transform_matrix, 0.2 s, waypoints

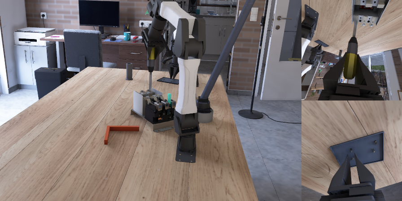R 178 -587 791, -1 0 -100, 90 -44 -1, 16. L 238 -10 1030, 30 -51 -81, 86 50 0, 30. Camera 65 1336 1302, 12 -94 -33, -99 -14 3
right matrix: 0.435 0.900 -0.012 0.178 0.900 -0.435 -0.004 -0.587 -0.009 -0.009 -1.000 0.791; gripper: 0.016
left matrix: -0.406 0.863 0.299 0.238 0.698 0.505 -0.508 -0.010 -0.589 0.003 -0.808 1.030; gripper: 0.030

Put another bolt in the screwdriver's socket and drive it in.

right matrix: 0.435 0.900 -0.012 0.178 0.900 -0.435 -0.003 -0.587 -0.008 -0.009 -1.000 0.791
left matrix: -0.406 0.863 0.299 0.238 0.698 0.505 -0.508 -0.010 -0.589 0.003 -0.808 1.029; gripper: 0.020
